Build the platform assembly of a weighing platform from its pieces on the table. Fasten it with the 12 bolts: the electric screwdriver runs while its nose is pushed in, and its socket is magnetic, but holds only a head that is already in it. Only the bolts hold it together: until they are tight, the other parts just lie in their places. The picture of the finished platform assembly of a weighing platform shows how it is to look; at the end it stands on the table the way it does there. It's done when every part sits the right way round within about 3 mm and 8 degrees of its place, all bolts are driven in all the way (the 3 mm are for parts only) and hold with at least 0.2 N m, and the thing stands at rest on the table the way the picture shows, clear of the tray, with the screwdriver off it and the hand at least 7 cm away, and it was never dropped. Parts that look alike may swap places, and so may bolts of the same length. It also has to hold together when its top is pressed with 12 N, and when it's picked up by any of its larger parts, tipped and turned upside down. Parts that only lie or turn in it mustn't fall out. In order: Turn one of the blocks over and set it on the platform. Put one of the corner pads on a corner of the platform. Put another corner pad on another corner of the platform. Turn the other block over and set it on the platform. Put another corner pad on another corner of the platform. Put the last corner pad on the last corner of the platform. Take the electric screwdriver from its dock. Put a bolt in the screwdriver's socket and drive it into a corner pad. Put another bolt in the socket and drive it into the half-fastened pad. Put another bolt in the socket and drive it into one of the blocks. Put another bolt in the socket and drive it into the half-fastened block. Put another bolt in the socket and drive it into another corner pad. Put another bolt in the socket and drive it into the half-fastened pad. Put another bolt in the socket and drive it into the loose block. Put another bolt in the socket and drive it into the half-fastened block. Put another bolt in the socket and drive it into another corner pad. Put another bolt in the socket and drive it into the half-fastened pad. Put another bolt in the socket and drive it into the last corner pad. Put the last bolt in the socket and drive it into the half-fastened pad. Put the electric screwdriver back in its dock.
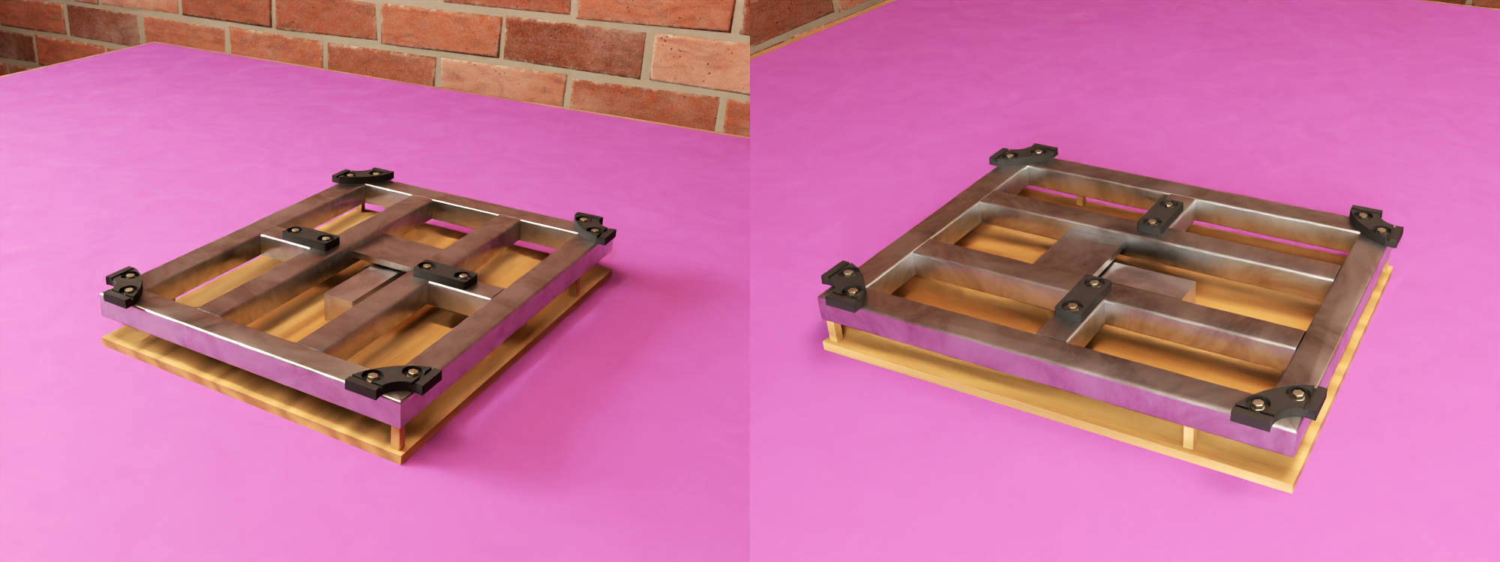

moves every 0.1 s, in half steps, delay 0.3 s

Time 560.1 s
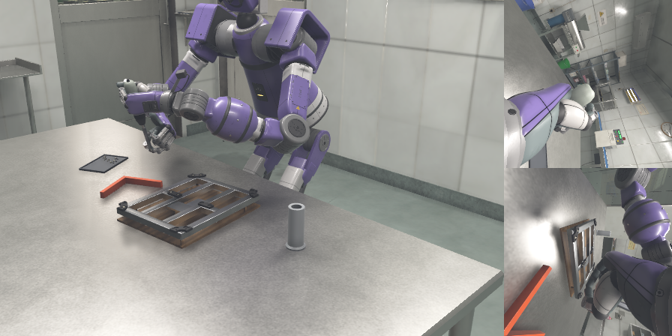C521 R428631631452557433584506445000t518539606i519552608m506544570r490541563e421624743 L414582629439476575579474556000t535436603i520462567m505463566r491466561e529617628

Rt500497500i500503500 Lm501490493
Rt500495500i499506500m500500501r500500501
Rt500497500m500500502r500500502
Rt500499500m500500502 Lm500490493
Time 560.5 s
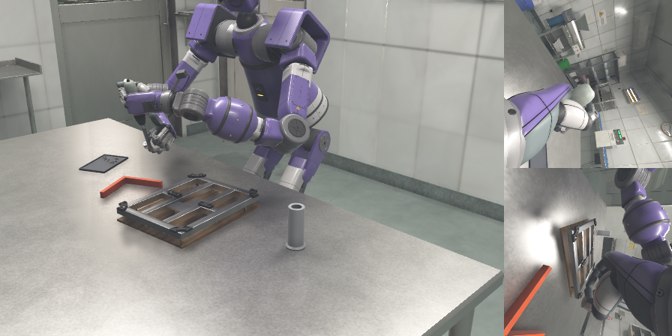C521 R428631631452557433584506445000t518538606i519553608m506544570r490541563e421624743 L414582629439476575579474556000t535436603i520462567m505463566r491466561e529617628

Rm500500502r500500502
Rm500500502
R504496508 L498498494i501491491
R510486520502500498500 L492496482
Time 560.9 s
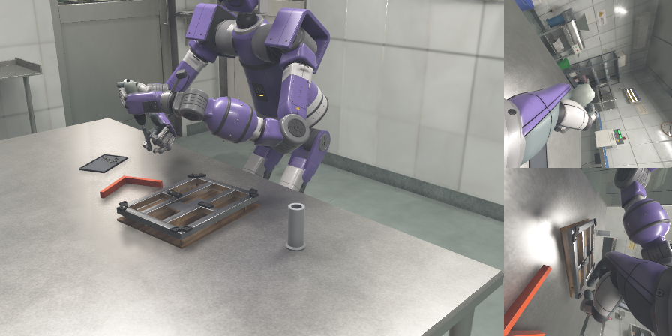C521 R428631631452557433584506445002t518535606i518559608m506544572r490541565e421624743 L414582629439477575579474556000t535436603i520462567m506462566r491466561e529617628

R504484532510502492500 L490496472m499490493
R495486542520504486500 L492500470498498500500
R481492548530510476500 L494504470496496500500
R469500550542518465500 L496502468494494500500
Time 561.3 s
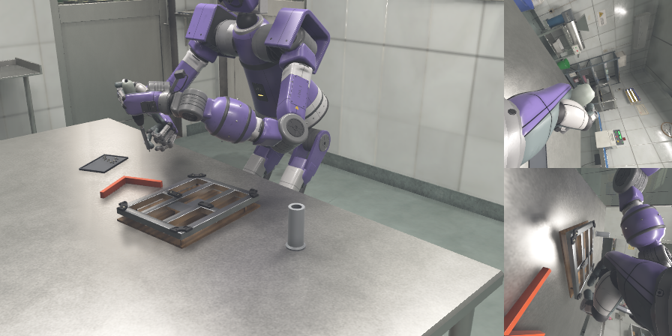C521 R430629634453559434584506445001t518535606i518559608m506543574r490541566e420624744 L413581627439476575579474556000t535436603i520462567m506462566r491466561e528616627

R459506549545526461500 L496502468494494500500
R453510545545536459500 L494504466492492502500i500491490
R451514543543546459500 L494506464490490502500
R451516541538550463500 L495506462490490502500
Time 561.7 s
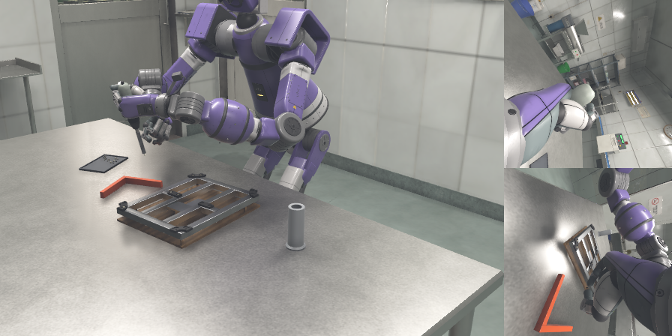C521 R425629645462581455579503438001t518535606i518559608m506543574r490541566e415619745 L411582620437478574577476559000t535436603i520462567m505462567r491466561e525615627

R451518541530554470500 L496506464490490502500
R449520541524560476500e502504516 L496506466490488502500m500491492
R449520543520562480500 L496506466488488502500
R451520547514564486500 L495508462488488500500i501491490
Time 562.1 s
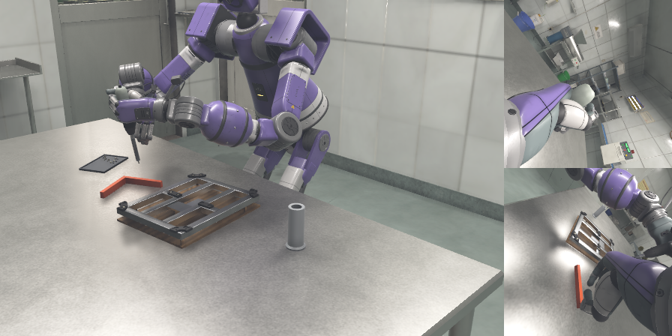C521 R416632655478597489558504419001t518535606i518559608m506543574r490541566e412616744 L410584613433481572574481565000t535436603i520462567m505462567r491466561e523615627

R449522549508564490500 L495508462488488500500
R451520547504562494500 L498508466488490500500
R451520549502566498500 L498512468488490500500i502491490
R453520549498566502500 L496514470490488502500
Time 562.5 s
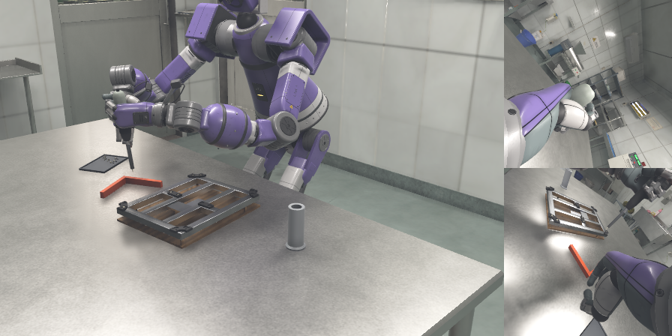C521 R405637666496599511512511401001t518535606i518559608m506543574r490541566e412617749 L409586604427486566568489573000t535436603i520462567m505463566r491466561e522614627

R453522551496566504500 L496514474490488502500m501490493
R455522551494564506500 L496512476488488500500
R457522549492564506500e536524534 L498514476488490498500
R461524545492566506500 L498516480490492498500
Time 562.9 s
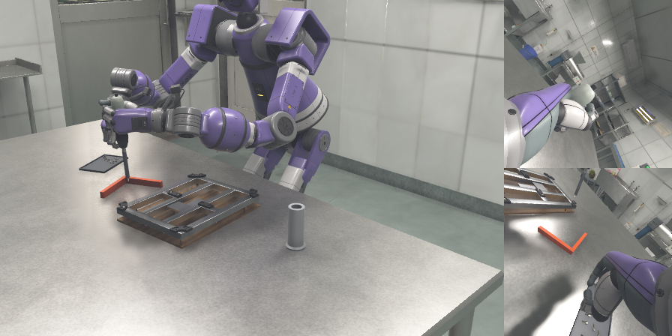C521 R394642677503599511464511407001t518535606i518559608m506543574r490541566e415619760 L408589597422489561562496578000t535436603i520462567m505463566r491466561e520614628

R466524536494562506500 L498516484494492500500
R468524532494560508500 L498518488494494500500i501491491
R476524524494548506500 L500520492496496498500m499490493
R482526518496536504500 L500520494498496498500
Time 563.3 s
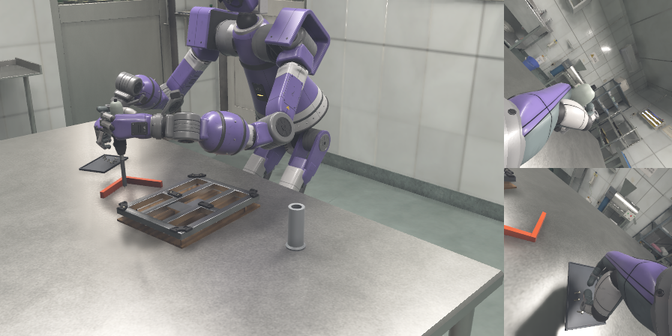C521 R385647687503600504424505435001t518535606i518559608m506543574r490541566e423624768 L407592592418494556556502583000t535436603i520462567m506463566r491466561e518614628

R488528512500522502500 L500520496
R494528506 L498520498498500500500
R500520502500502500500 L500516500
L500506500r499491491
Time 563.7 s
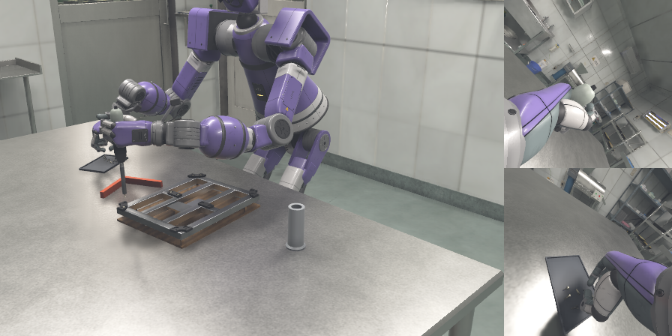C521 R380652692500600499407500463001t518535606i518559608m506543574r490541566e429628768 L407597590416495554554504584000t535436603i520462567m505462566r491466561e517616630

hold
L500500500
hold
hold
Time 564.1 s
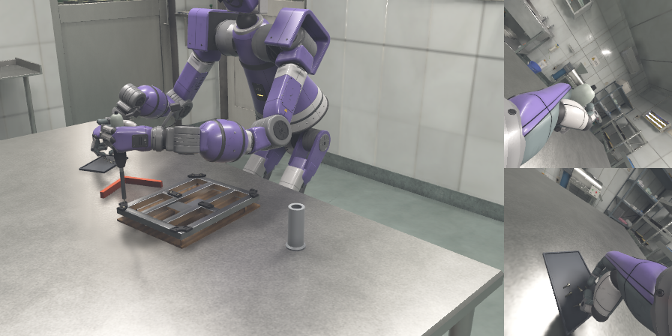C521 R380656692500600499406500465001t518535606i518559608m506543574r490541566e431629768 L407599590416495554554504584000t535436603i520462567m505462566r491466561e516617631

hold
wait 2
L500498500m501490492
hold
hold
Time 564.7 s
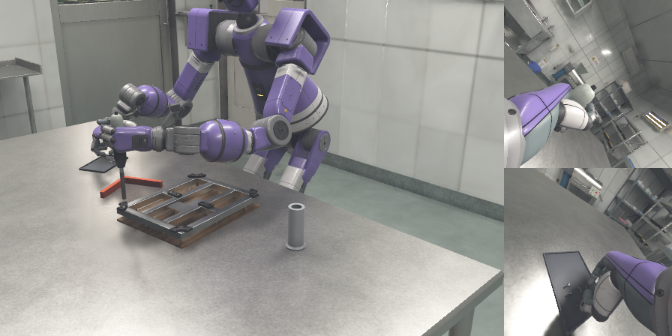C521 R380655692500600500406500465001t518535606i518559608m506543574r490541566e431629768 L407600590416495554554504584000t535436603i520462567m505462566r490466561e516617632

Li500491490
hold
hold
Lm500490493
hold
Lm499490493
Li501491490
Lr499492490
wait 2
Li502491490
hold
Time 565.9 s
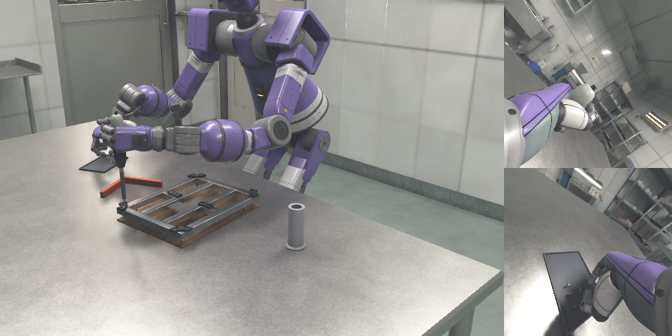C521 R380655692500600500406500465001t518535606i518559608m506543574r490541566e431629768 L407599590416495554554504584000t535436603i520462567m505462566r490466561e516617631

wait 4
Lm501491492
hold
hold
Lr500491491
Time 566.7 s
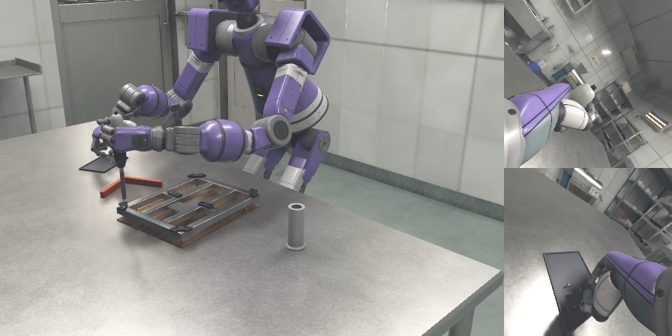C521 R380655692500600500406500465001t518535606i518559608m506543574r490541566e431629768 L407599590416495554554504584000t535436603i520462567m505462566r490466561e516617631

hold
Li501491491m500490493
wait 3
Lm499490493r499491491
hold
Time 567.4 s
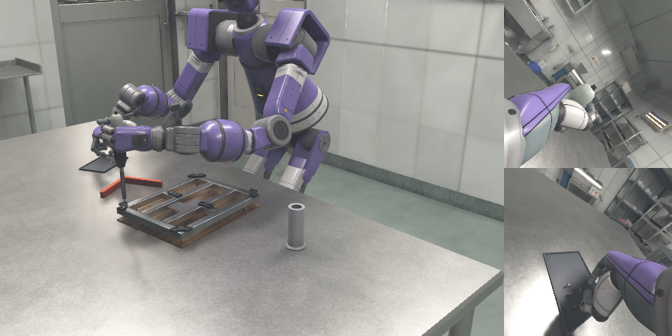C521 R380655692500600500406500465001t518535606i518559608m506543574r490541566e431629768 L407599590416495554554504584000t535436603i520462567m506463566r491466561e516617631

hold
hold
hold
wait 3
Li500491490
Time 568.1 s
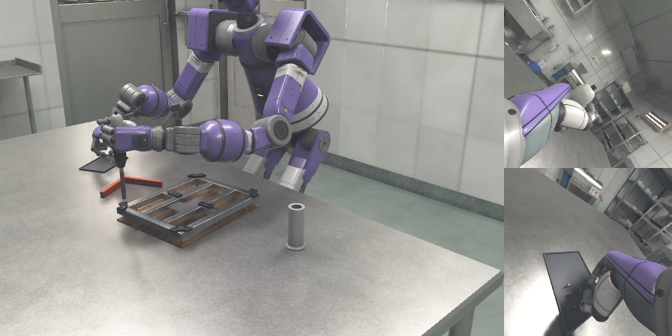C521 R380655692500600500406500465001t518535606i518559608m506543574r490541566e431629768 L407599590416495554554504584000t535436603i520462567m505462566r491466561e516617631

hold
hold
hold
Lm501490492
hold
Li501491490
hold
hold
Li502491491
hold
hold
hold
Lm499490493
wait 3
R500500500
R502506492 L500502500
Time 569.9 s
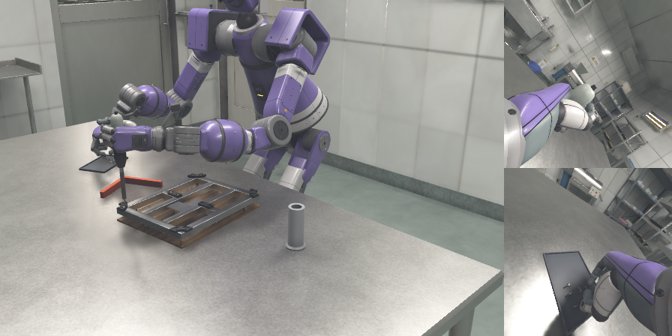C521 R380655692500600500406500465001t518535606i518559608m506543574r490541566e431629768 L407599590416495554554504584000t535436603i520462567m505462566r491466561e516617631

R506512482 L502504500r499492490
R506514482 L502504500i501492490
R504514492 L500504500
R500512500 L500504500
R500512502 L500504500
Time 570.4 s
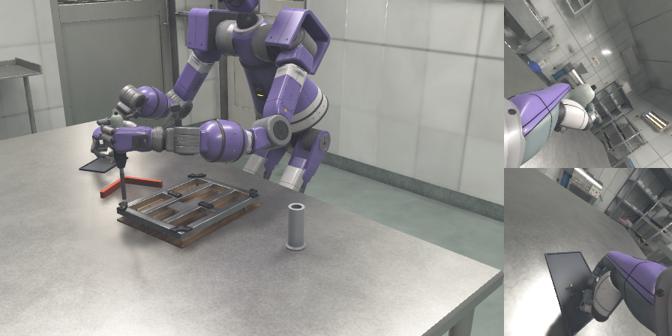C521 R380656691500600500406500465001t518535606i518559608m506543574r490541566e431630766 L407600590416495554554504584000t535436603i520462567m505462567r491466561e516617632

hold
R500502500 Lm501490492
Rt500501500i500498500 Li500491490
Rt500504500i501495500
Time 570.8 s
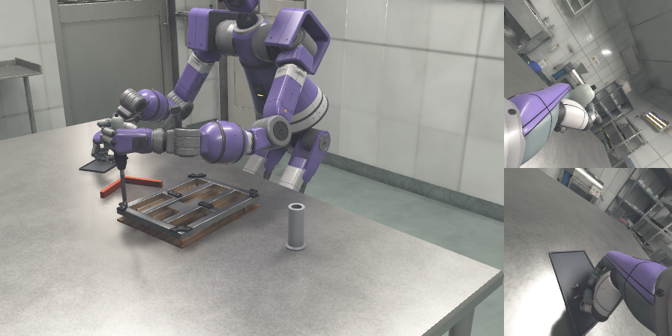C521 R380660689500600500406500465001t518535606i518559608m506543574r490541566e432630766 L407601590416495554554504584000t535436603i520462567m505462566r490466561e516617632

hold
Rt500503500i501495500
Rt500502500i500496500
Rt500503500 Li501491491
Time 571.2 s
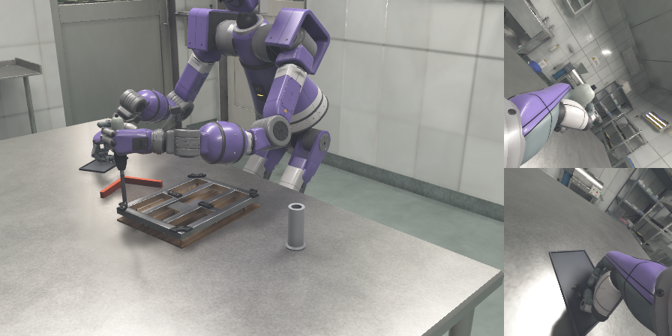C521 R380660689500600499406500465000t518536606i518557608m506543574r490541566e432630766 L407601589416495554554504584000t535436603i520462567m506463566r490466561e516617632

Rt500504500i500498500 Lm500490493r499491491
Rt500500499i500499499
Rm500500499r500500499
Rm500500498r500500498
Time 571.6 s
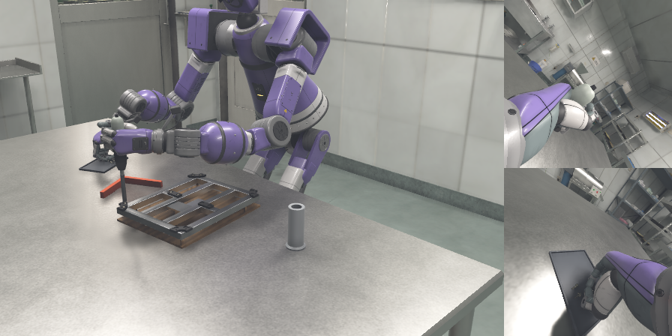C521 R380660689500600499406500465000t518539607i519553608m506543574r490541566e432630766 L407601589416495554554504584000t535436603i520462567m506463566r490466561e516617632

Rt500501499i500498499m500500497 Lm499490492
Rt500501500r500500498
hold
Li502491491
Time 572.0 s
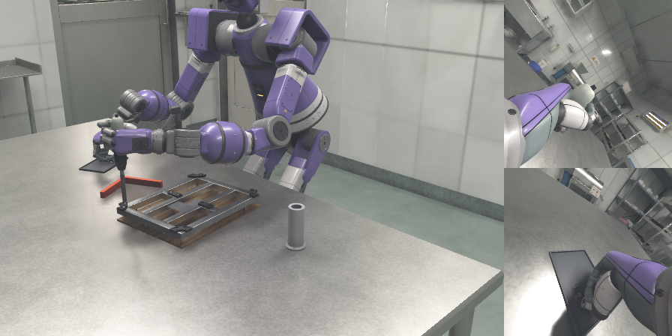C521 R380660689500600499406500465000t518539606i519552607m506543573r490541565e432630766 L407601589416495554554504584000t535436603i520462567m506462566r490466561e516617632

L500500500
R500490500 L500502500
R502476500 L498506500
R504464496500492500500 L498512502m500490493
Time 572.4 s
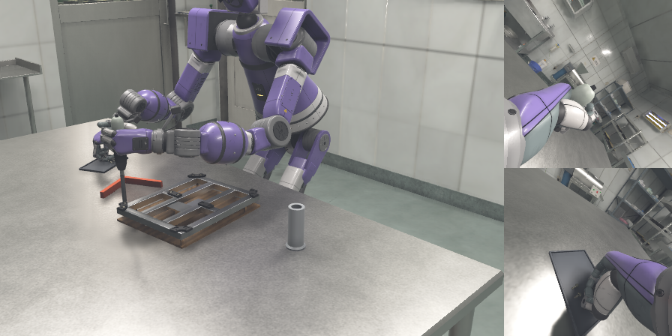C521 R380660689500600499406500465000t518539606i519552608m506543571r490541563e432630766 L407601589416495554554504584000t535436603i520462567m505463566r490466561e516617632

R506456492502482500500 L498514504
R512452482502468500500 L498516504
R522454472502454500500
R531458460502442502500 L498510500r500491490
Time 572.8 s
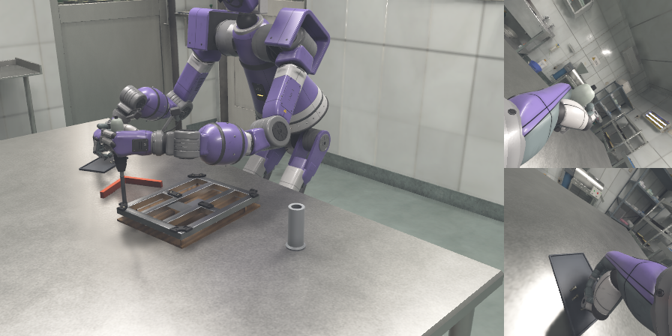C521 R381655689500600500407500463000t518539606i519552608m506543571r490541563e431630765 L407602590416495554554505584000t535436603i520462567m505463566r490466561e515618633

R539466453502436502500 Lm500490492
R541476451502436502500 L500510498
R543482449502434504500 Li501492490
R545488447502436504500 L500510500
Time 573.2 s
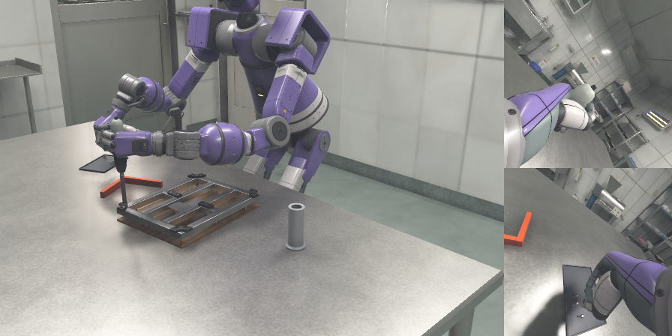C521 R385645683499600501424500435000t518539606i519552608m506543571r490541563e424625765 L406603590416496554554505584000t535436603i520462567m505462566r491466561e515618633

R545490447502436506500
R545492449502436508500 Li500491490m500490493r499491491
R547492447500434510500
R545492447498436512500 L500510500
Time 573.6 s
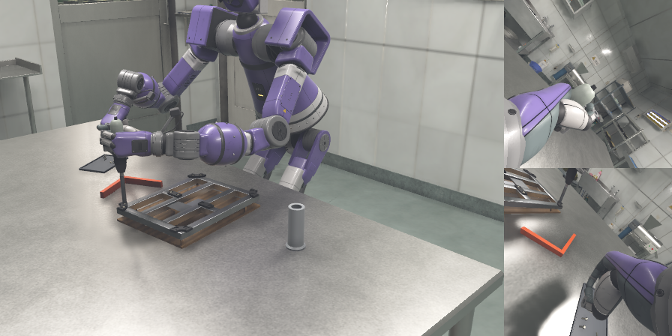C521 R395641673495600502463500407000t518539606i519552608m506543571r490541563e418621762 L406603590416496554554505584000t535436603i520462567m505463566r491466561e515618633

R545492447496438514500
R545494449494438514500
R545494451492438516500 L500510500
R545494451488440520500
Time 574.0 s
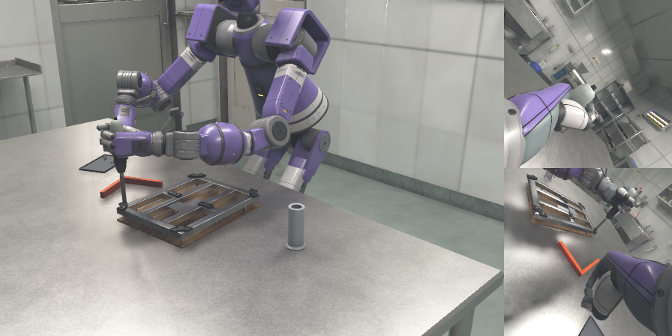C521 R404639661486599499511500401000t518539606i519552608m506543571r490541563e414618754 L406603590416496554554505584000t535436603i520462567m506462566r491466561e515618633

R545494453484442522500
R543494455480444522500 L502510500
R541496459474446524500
R536498464466452524500
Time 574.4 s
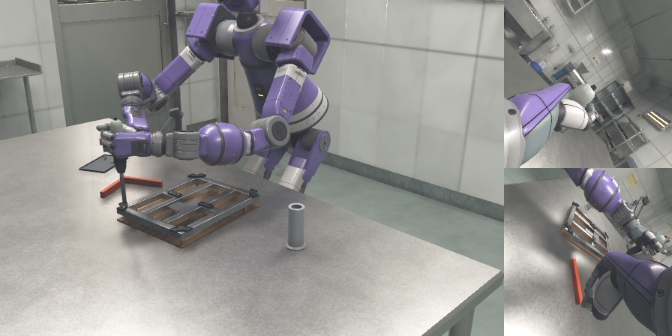C521 R414638650476596484555500417000t518539606i519552608m506543571r490541563e412616745 L406604590416496554554505584000t535436603i520462567m506462566r491466561e515618633

R532500470460458525500
R528500474456466525500 L500510500r498491491
R524500478456476523500 Li501491490
R520500480464486516500
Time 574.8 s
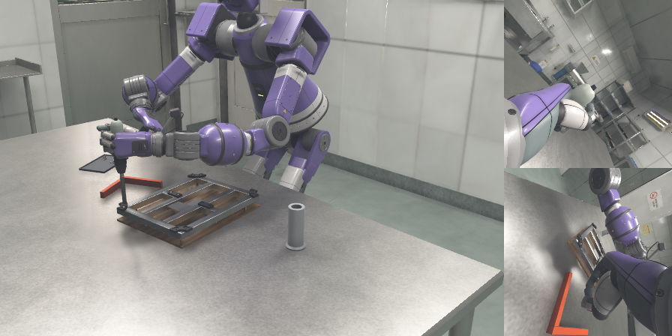C521 R422636641471587460581500441000t518539606i519552608m506543571r490541563e413617742 L406604590416496554554505584000t535436603i520462567m506462566r491466561e515618633

R516500482476492510500 L500510500
R510500488486496504500
R504502494 Lr499491491
hold
